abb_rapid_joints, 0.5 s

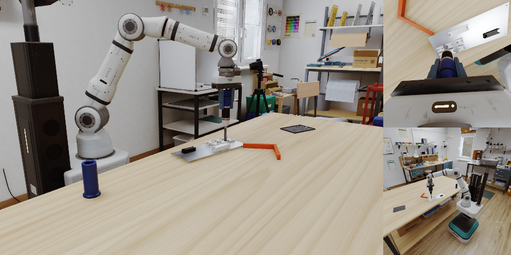R joints 53 22 86 0 72 64, 394 -440 928, 0 0 -100, -89 46 -1, 33. Torso joints 306. Base. Camera -601 -1089 1147, 74 62 -25, 64 -77 0
MoveAbsJ [52.8,22.5,85.8,0.0,71.5,64.3], vmax, fine, tool0;
g_MoveTo 32.5;
Set_torso [305.7];
Set_base [0.0,0.0,0.0];

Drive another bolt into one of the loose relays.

MoveAbsJ [52.5,22.8,84.8,-0.1,72.6,64.7], vmax, fine, tool0;
g_MoveTo 0.0;
